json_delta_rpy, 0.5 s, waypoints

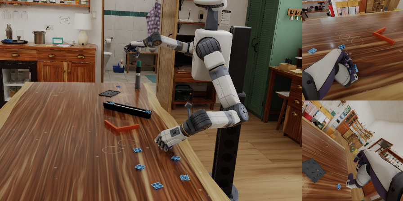R 561 -380 270, 46 -14 -88, 89 3 46, 26, tips 16 19 106, 17 76 107, 6 44 74, -10 40 66, -21 39 60. L 251 527 10, 18 -51 -84, -94 -34 1, 4, tips 18 -33 106, 18 -61 108, 6 -44 75, -10 -40 66, -22 -39 59. Base. Camera 229 1787 574, 7 -96 -28, -99 -9 5

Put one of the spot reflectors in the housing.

{"right": {"position": {"x": -0.1, "y": -0.1, "z": 0.0}, "grip": 0.28, "thumb": {"thumb_x": 0.1, "thumb_y": 0.6, "thumb_z": 0.0}, "index": {"index_x": 0.0, "index_y": 0.1, "index_z": 0.0}, "middle": {"middle_x": 0.0, "middle_y": 0.2, "middle_z": -0.5}, "ring": {"ring_x": 0.0, "ring_y": 0.7, "ring_z": 0.0}, "little": {"little_x": 0.2, "little_y": 0.0, "little_z": 0.1}}, "left": {"position": {"x": 1.5, "y": -0.3, "z": -6.9}, "thumb": {"thumb_x": 0.0, "thumb_y": 0.2, "thumb_z": 0.1}, "index": {"index_x": 0.5, "index_y": -0.1, "index_z": 0.3}, "middle": {"middle_x": -0.1, "middle_y": 0.0, "middle_z": 0.1}, "ring": {"ring_x": 0.0, "ring_y": 0.0, "ring_z": 0.1}, "little": {"little_x": 0.3, "little_y": 0.0, "little_z": 0.1}}, "base": {"forward": -0.1, "left": 0.2, "turn_left": 0.0}}
